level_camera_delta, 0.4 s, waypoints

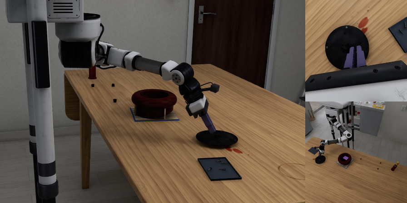R 225 527 1416, 51 86 -9, -19 0 -98, 6. Base. Camera 1347, 1 29 96, 100 -3 0

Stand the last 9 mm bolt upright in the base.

R504505488506499534497 B500500500
